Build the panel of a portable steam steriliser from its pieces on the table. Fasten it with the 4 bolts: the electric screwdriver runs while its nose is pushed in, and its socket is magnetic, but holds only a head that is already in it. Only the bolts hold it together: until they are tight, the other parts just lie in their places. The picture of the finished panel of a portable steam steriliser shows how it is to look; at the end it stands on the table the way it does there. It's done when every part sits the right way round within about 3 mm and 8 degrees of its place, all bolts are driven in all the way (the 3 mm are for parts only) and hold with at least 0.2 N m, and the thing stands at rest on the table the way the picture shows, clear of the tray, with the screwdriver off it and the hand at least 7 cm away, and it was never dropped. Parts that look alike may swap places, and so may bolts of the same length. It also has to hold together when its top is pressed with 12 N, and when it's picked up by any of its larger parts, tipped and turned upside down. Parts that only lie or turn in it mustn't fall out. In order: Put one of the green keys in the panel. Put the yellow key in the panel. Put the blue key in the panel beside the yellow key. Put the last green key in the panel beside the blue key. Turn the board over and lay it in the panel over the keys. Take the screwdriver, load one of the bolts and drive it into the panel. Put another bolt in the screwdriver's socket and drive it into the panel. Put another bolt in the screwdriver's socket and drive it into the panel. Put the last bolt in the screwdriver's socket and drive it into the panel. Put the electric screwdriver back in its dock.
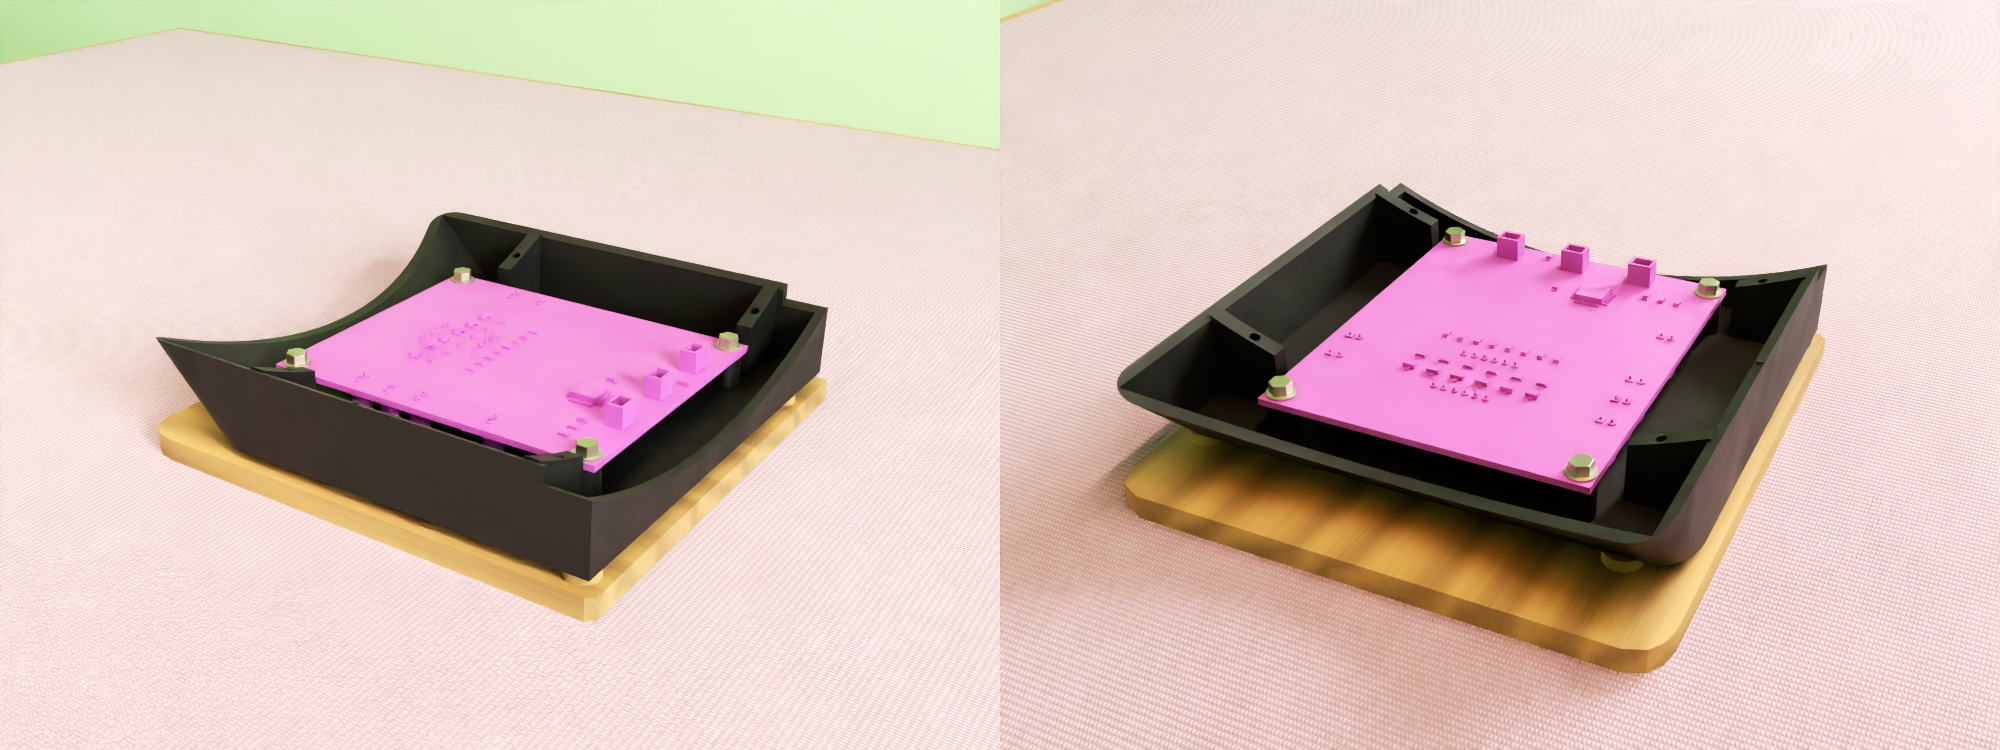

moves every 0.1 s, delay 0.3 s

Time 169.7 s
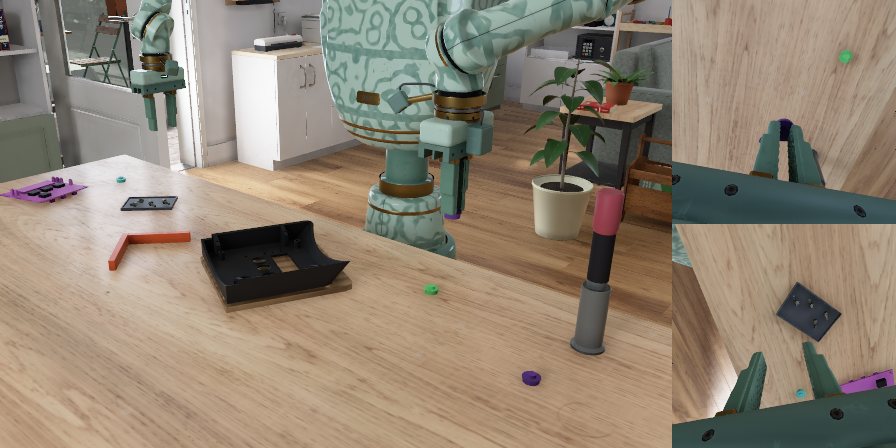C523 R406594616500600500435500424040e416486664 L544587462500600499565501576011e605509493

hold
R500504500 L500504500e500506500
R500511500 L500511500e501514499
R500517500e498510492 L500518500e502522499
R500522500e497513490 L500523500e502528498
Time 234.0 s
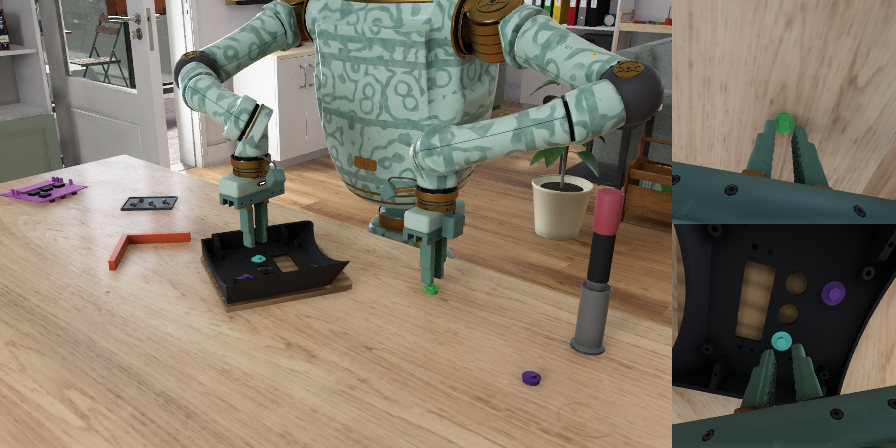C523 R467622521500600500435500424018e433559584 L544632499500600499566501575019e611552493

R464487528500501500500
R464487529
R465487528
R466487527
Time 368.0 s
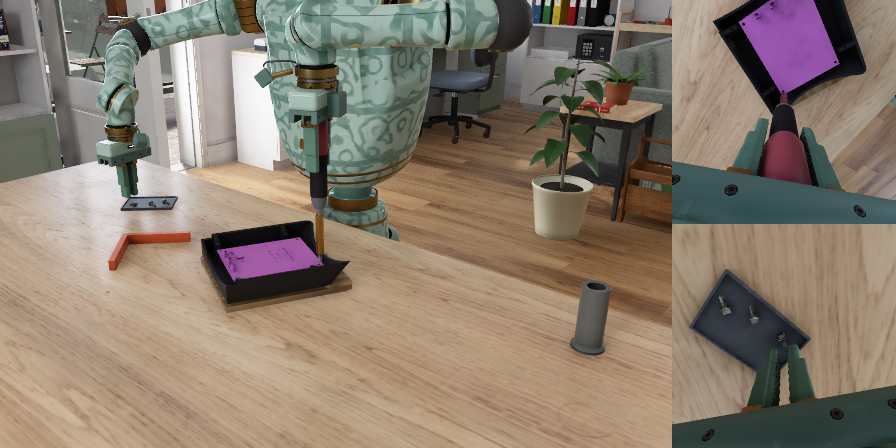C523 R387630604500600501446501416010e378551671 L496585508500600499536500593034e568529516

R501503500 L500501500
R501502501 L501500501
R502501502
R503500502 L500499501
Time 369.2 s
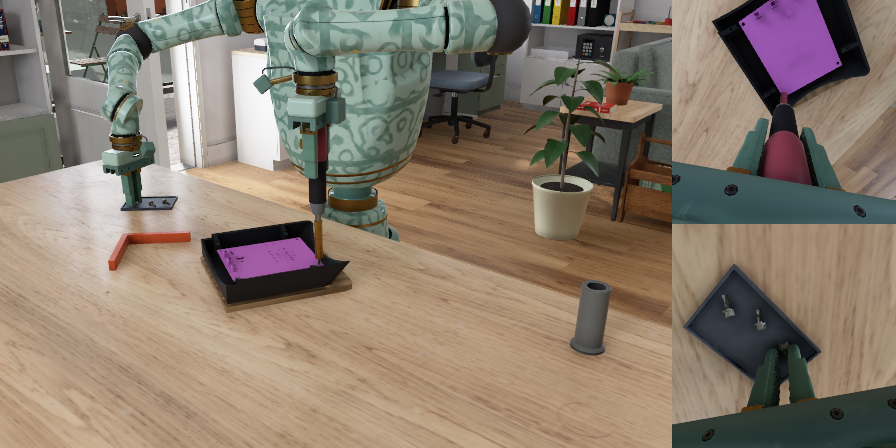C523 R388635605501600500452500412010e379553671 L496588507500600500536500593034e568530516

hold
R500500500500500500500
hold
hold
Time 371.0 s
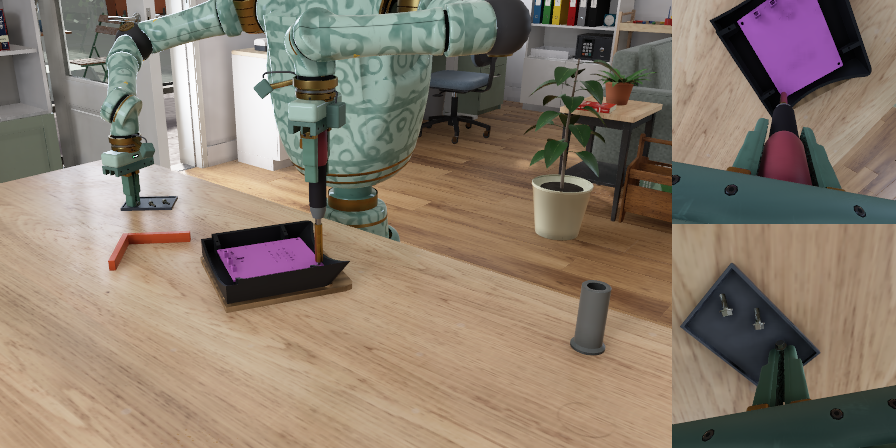C523 R388636604501600500453500412004e379553670 L496590507500600500536500593034e568530516

L501505500
hold
hold
L501505500
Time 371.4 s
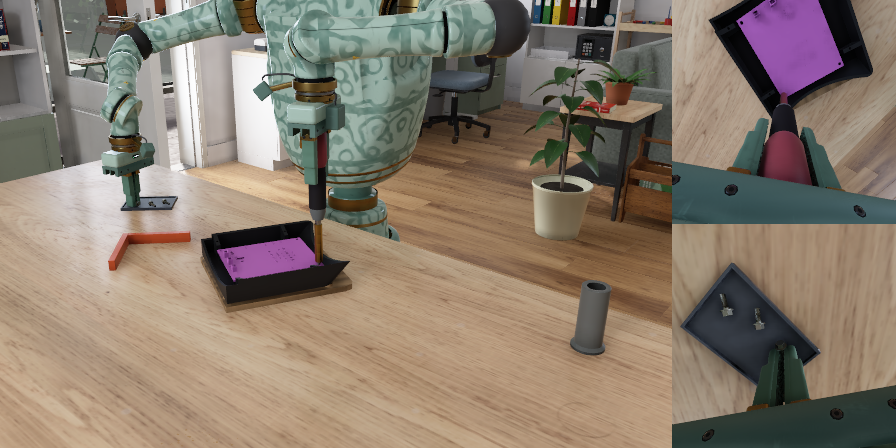C523 R388636604501600500453500412004e379553670 L496590507501600500536500593034e567531515

hold
L501505500
hold
L501505500
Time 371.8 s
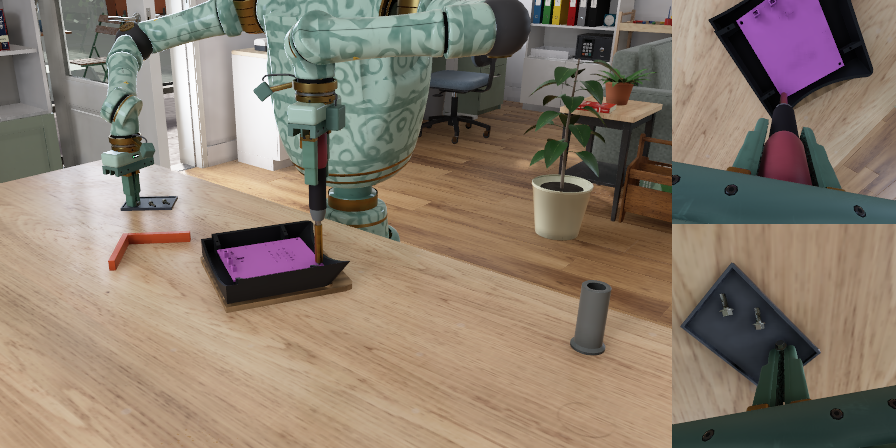C523 R388636604501600500453500412004e379553670 L496590507500600499536500593034e567531515

hold
L500505500
hold
L501505500
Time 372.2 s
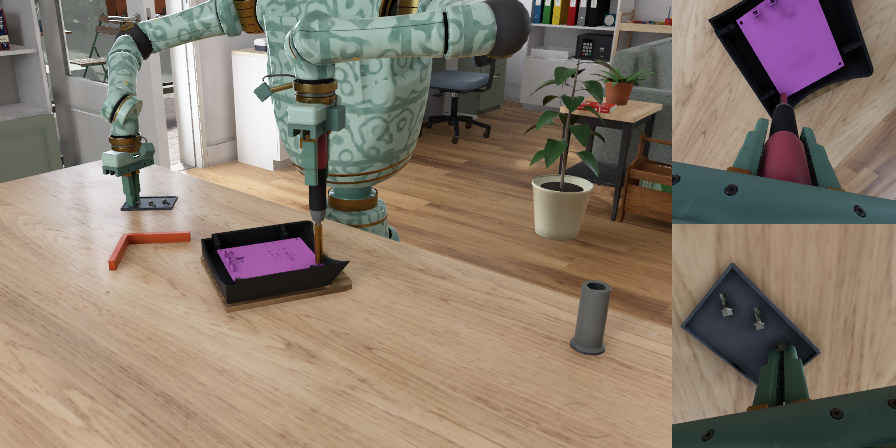C523 R388636604501600500453500412004e379553670 L496591507500600499536500593034e567531515

L501505500
L501505500
hold
L501506500
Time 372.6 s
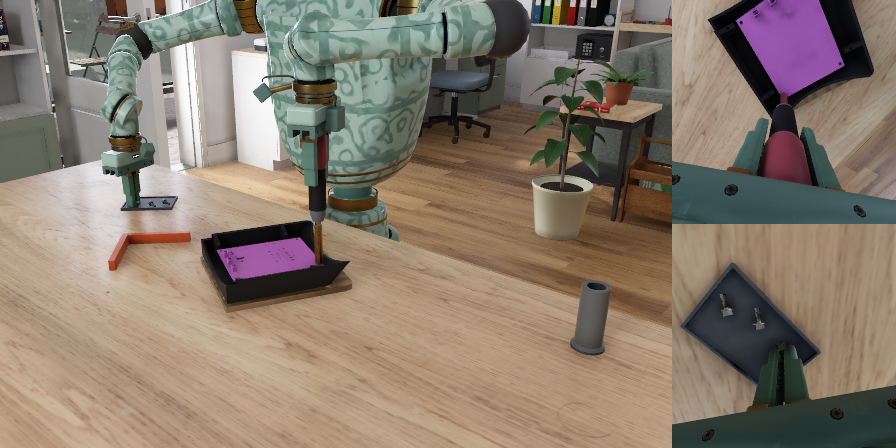C523 R388636605501600500453500412004e379553670 L496591507501600499536500593034e567531515

hold
hold
hold
hold
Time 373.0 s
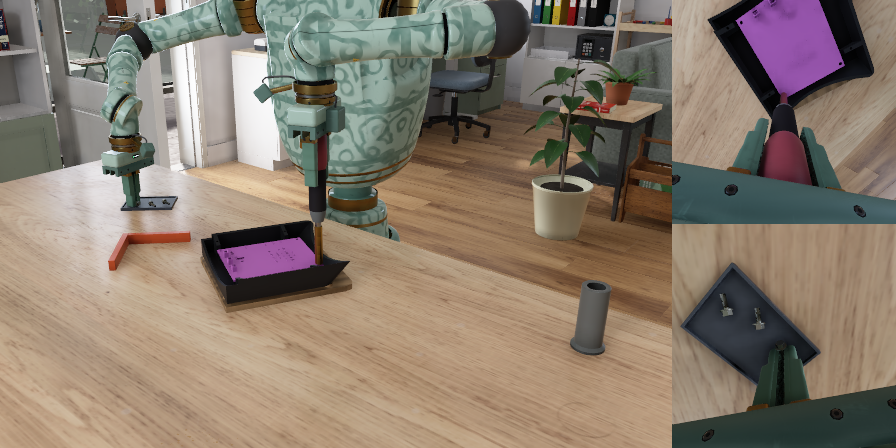C523 R388636605501600500453500412004e379553670 L496591507500600499536500593034e567531515

hold
L501505500
hold
L500505500
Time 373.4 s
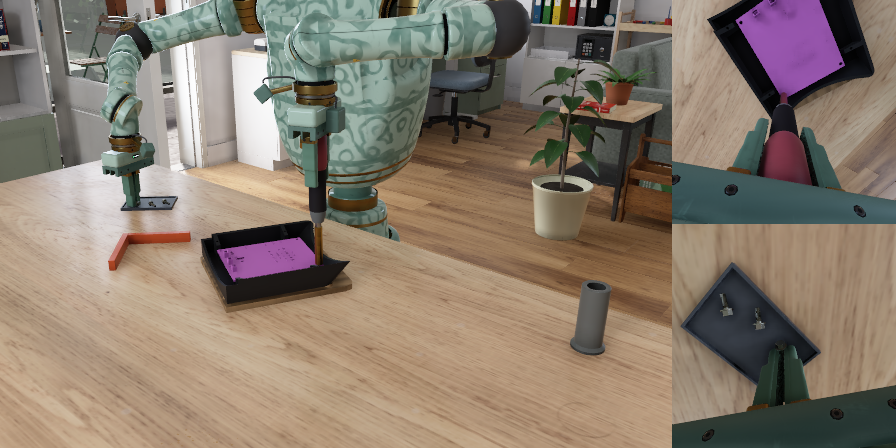C523 R388636605501600500453500412004e379553670 L496591507500600499536500593034e567531515

hold
hold
Le502520500
hold
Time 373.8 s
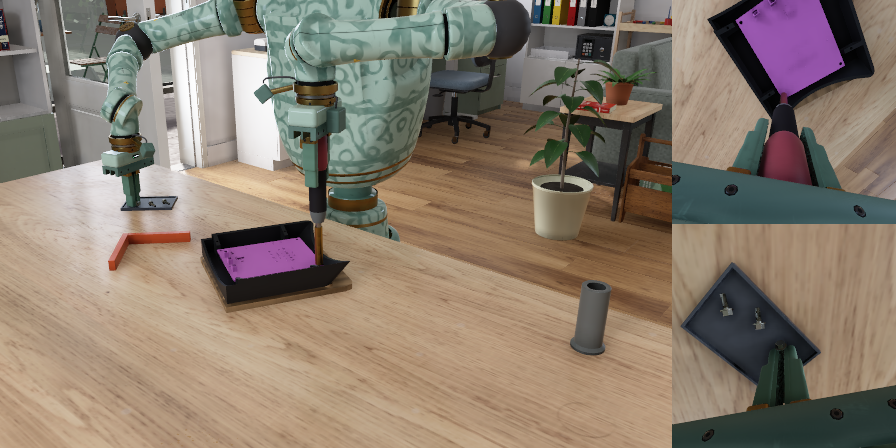C523 R388636605501600500453500412004e379553670 L496591507500600499536500593034e567531515

R500500500 L501505500500500501500
hold
hold
hold
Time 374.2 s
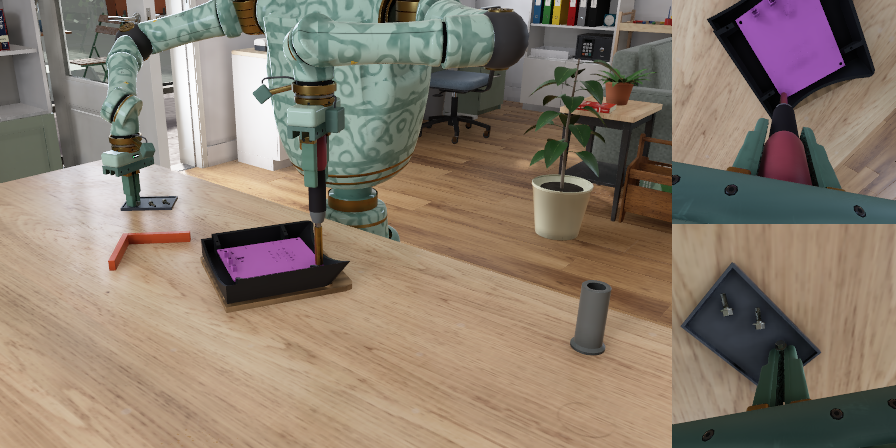C523 R388636605501600500453500412004e379553670 L496591507501600499536500593034e567536515

hold
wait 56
R501496500 L500501500
R501491500 L500495500
R504484498499500499500 L498485503
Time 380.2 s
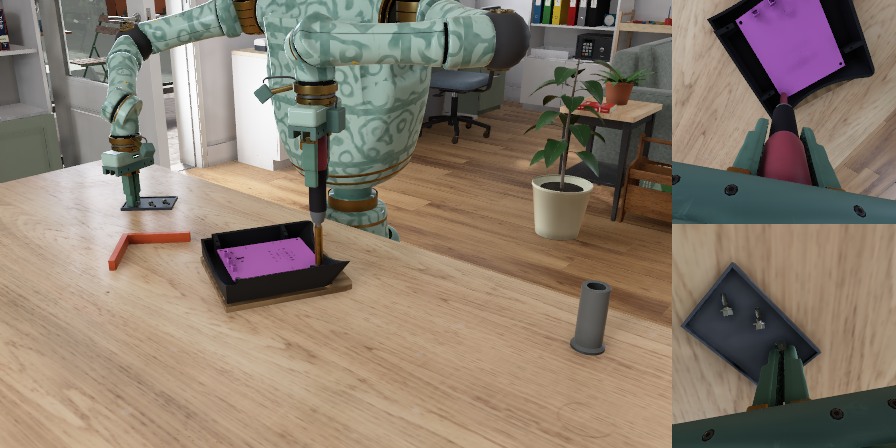C523 R388636605501600500453500412004e379553670 L496591507500600499536501593034e568536515

R508478495498500496500 L495476507
R517477488495501491500 L486471516
R526481480492501486500 L477474525
R531484473489501482500 L470476529
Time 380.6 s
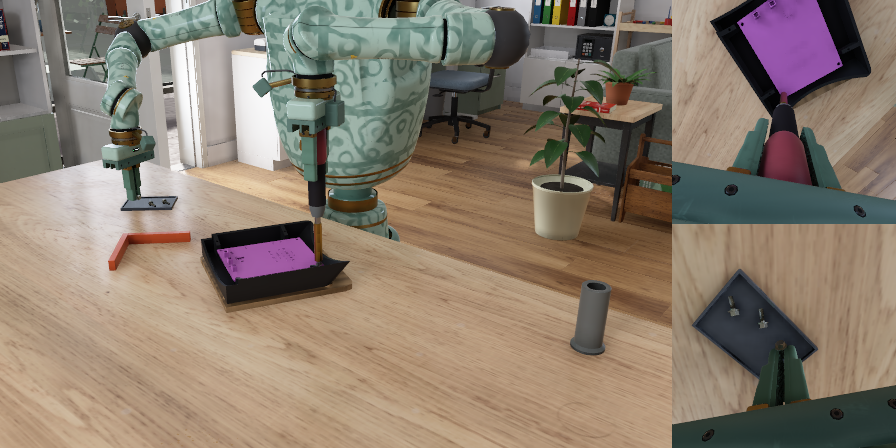C523 R389631604502600499453500412004e378552671 L495587508500600499536501593034e567535515

R534487469487501480500 L468477530
R536488466487501480500 L467477532
R538487465487501480500 L468477533
R539486465487501479500 L469477533
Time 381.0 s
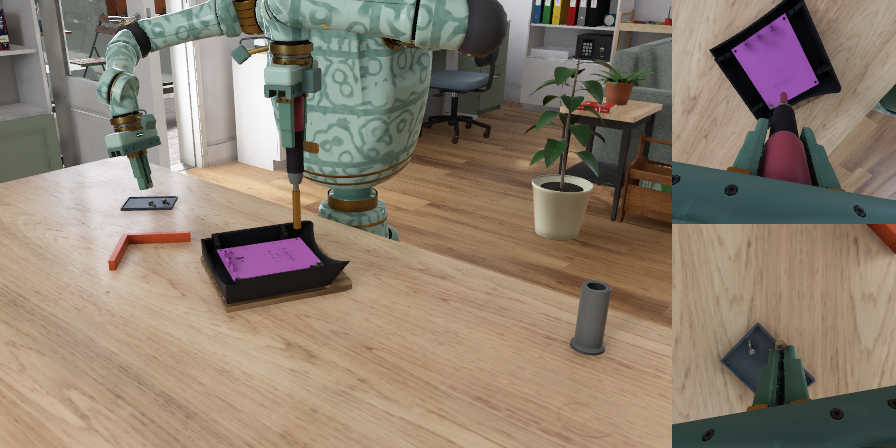C523 R401622594524596487452500412004e378552671 L484576518500600499536501593034e558530513

R539486465487501479500 L469477532
R539484466487501479500 L469478532
R538482467487501479500 L470479533
R536483469487501480500 L471479533
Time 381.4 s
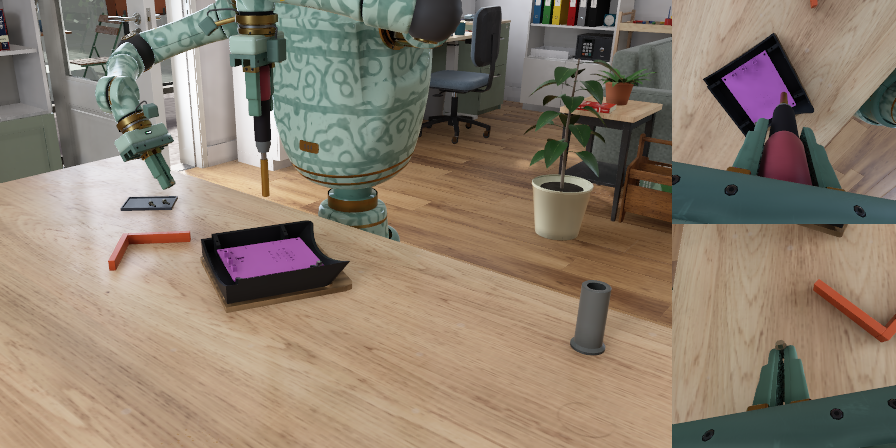C523 R418616579551580470450500413004e380559667 L470566532500600499536501593034e540525513

R535484471487501480500 L471480532
R534484472487501480500 L476486526
R532484472488501480500 L484494518
R527487477491501484500 L491500510500500501500
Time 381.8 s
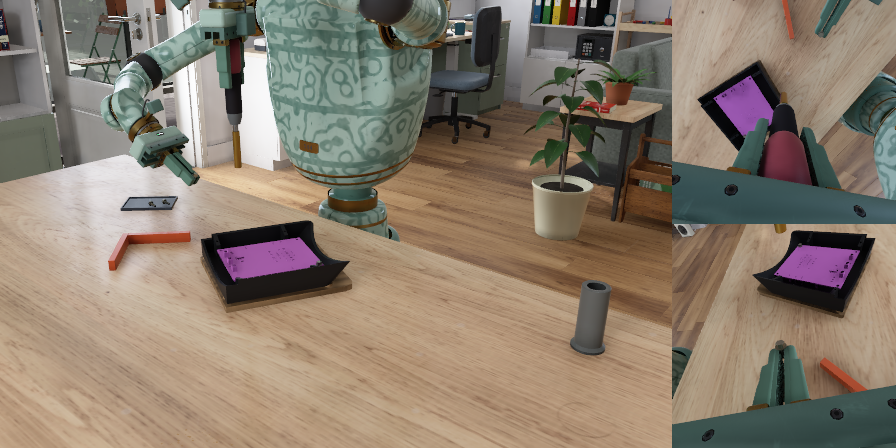C523 R434609566573554458450500414004e385570661 L456557547501600499536501593034e523518517

R520492484494501490500 L497503504
R512496492496501494500 L500502501
hold
hold
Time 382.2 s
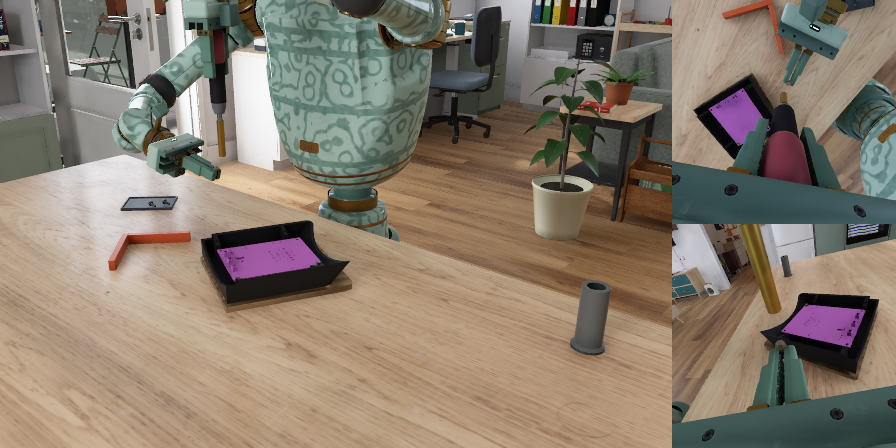C523 R447603555583527451449500414004e394581654 L449556553500600499536501593034e513516522

hold
hold
hold
hold
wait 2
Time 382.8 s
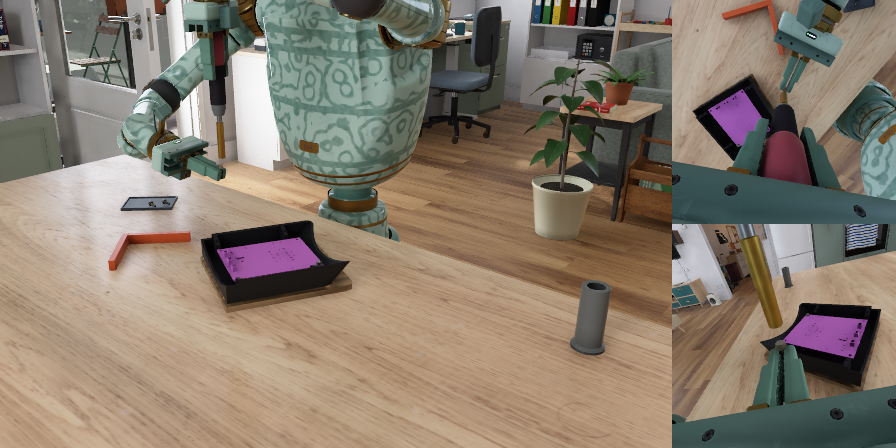C523 R449602554583523450448500414004e397584653 L449556553500600499536501593034e513517522

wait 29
L500499501
L500500501
L499502501
L498504501
L498506502
L498506502
L498506502
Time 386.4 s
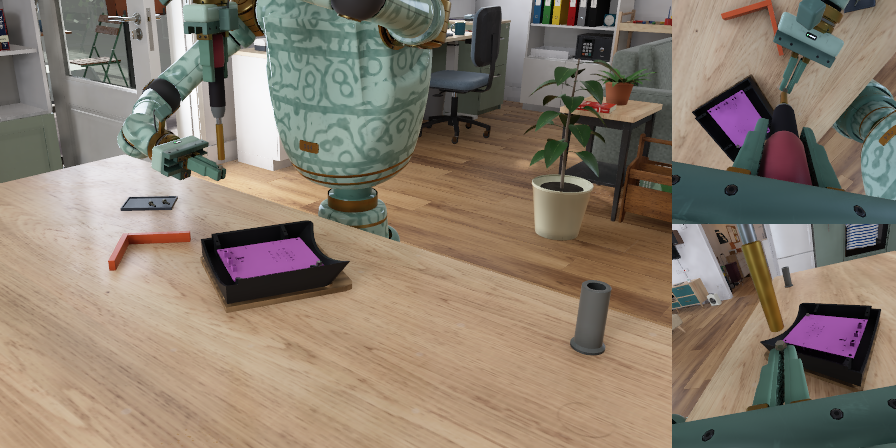C523 R449602554583523450448500414004e397584653 L448557553500600499536501593034e512517522

L499504501
L500503501
R501497500 L501503500
L501504500
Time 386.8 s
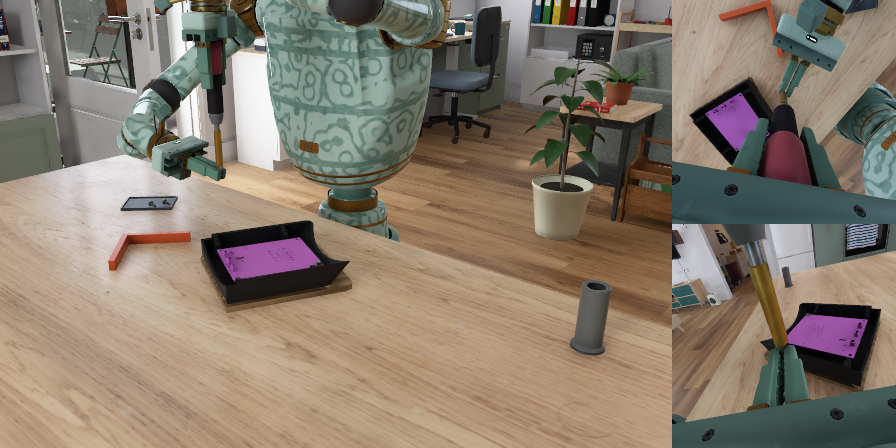C523 R448602554583523450448500414004e397584653 L447561554500600499536501593034e511519522

hold
L501503501
hold
L501502501
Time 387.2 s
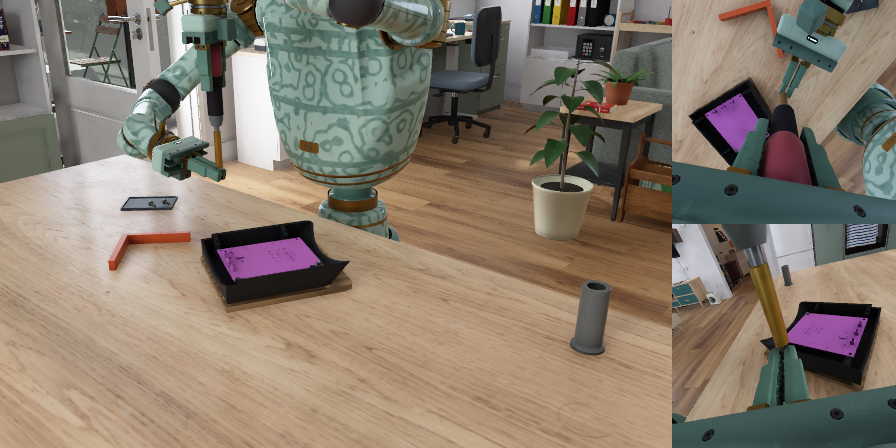C523 R449603554583523450448501414004e396584653 L447561554499600499536501593034e511520522

R500497501 L500501501
L500500500
L500499500
L500498500
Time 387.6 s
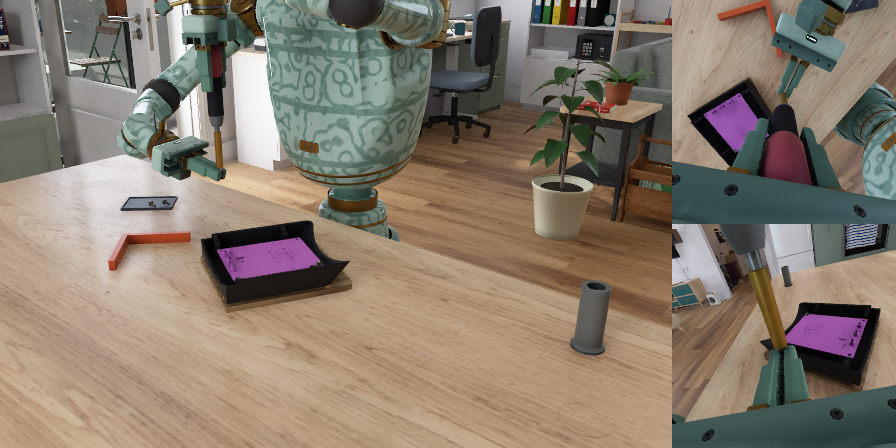C523 R448602554583523450448500414004e396584653 L447562554500600499536501593033e511520522

L500498500
L500497500
hold
hold
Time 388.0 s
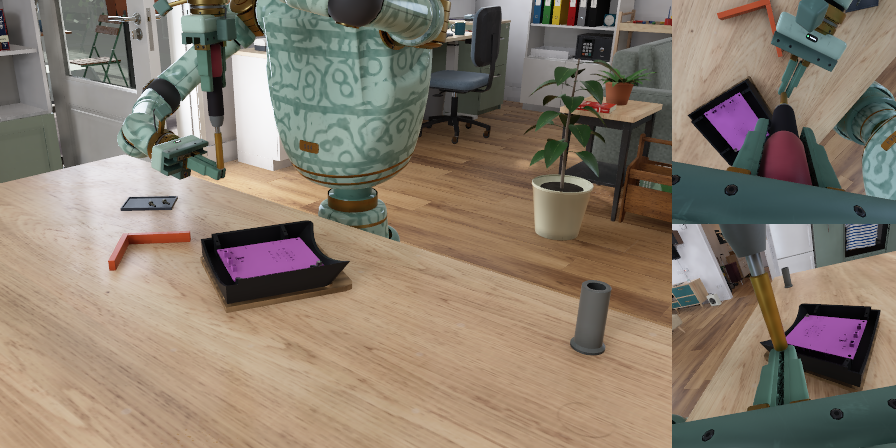C523 R448602554583523450448500414003e396584653 L447561554500600499536500593034e511520522

hold
hold
hold
hold
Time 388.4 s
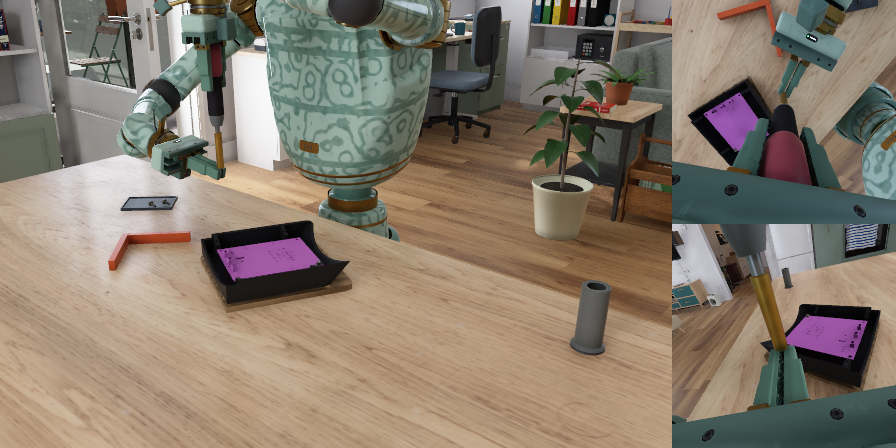C523 R449602554583522450448500414003e397584653 L447561554500600500536500593034e511520522

hold
hold
hold
hold
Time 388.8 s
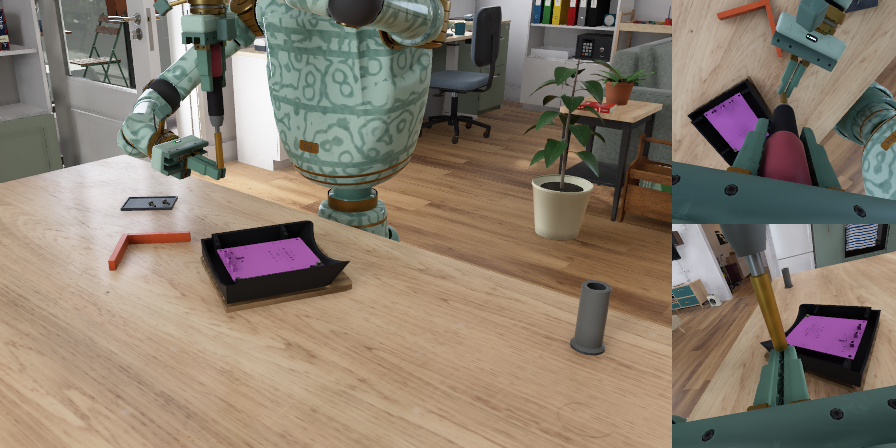C523 R448602554583522450448500414003e397584653 L447561554500600500536500593034e511520522

hold
hold
hold
hold
L500498500
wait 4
